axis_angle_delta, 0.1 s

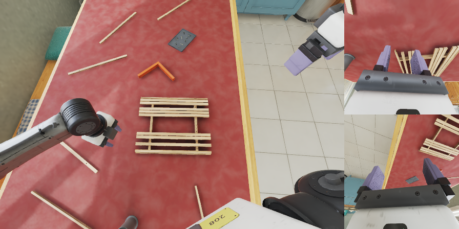R 289 -427 361, 0 0 -100, 0 100 0, 94. L 418 117 108, -8 -5 -100, 66 -75 -1, 50. Base. Head -26 69. Camera 210 -25 637, 32 -16 -93, -44 -90 0

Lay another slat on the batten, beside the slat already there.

right position: 0.0 0.0 0.0; rotation: -0.83 0.56 0.05 0.1
left position: 0.5 5.2 0.0; rotation: -0.13 0.06 -0.99 3.5
base: 0.0 0.0 0.0
